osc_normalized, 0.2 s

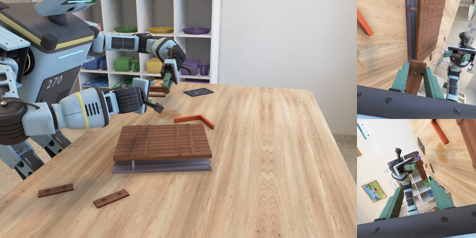R 523 -80 959, -1 98 -18, -14 -18 -97, 54. L 523 125 916, -1 -85 -52, -3 -52 85, 29. Base. Camera 893 -1074 1286, -24 90 -38, 97 25 -1

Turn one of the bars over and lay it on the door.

[0.029, 0.120, -0.021, 0.188, 0.018, -0.006, 0.03, 0.081, -0.276, 0.083, -0.330, 0.102, 0.052, 1.00, 0.000, 0.000, 0.000]
